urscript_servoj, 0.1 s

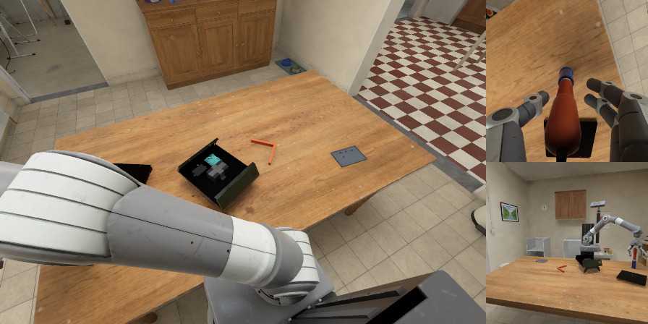R joints -69 39 -17 80 -9 74 -32, 399 536 157, 0 0 -100, 48 87 0, 63, tips 0 -44 176, 30 42 178, 0 42 178, -30 123 159. Torso joints 673. Base. Camera 8 125 775, 56 -26 -79, -42 -91 0
servoj([-1.1976, 0.6731, -0.2923, 1.3952, -0.1599, 1.2991, -0.5524])
rq_move(149)
set_thumb([0.000, -0.044, 0.176])
set_index([0.030, 0.042, 0.178])
set_middle([0.000, 0.042, 0.178])
set_ring([-0.030, 0.123, 0.159])
set_torso([0.673])
set_base([0.000, 0.000, 0.0000])

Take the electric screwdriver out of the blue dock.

servoj([-1.1972, 0.6737, -0.2905, 1.4059, -0.1525, 1.2805, -0.5475])
set_thumb([0.000, -0.045, 0.176])
set_index([0.030, 0.043, 0.178])
set_ring([-0.030, 0.125, 0.157])
set_base([0.000, 0.000, -0.0004])
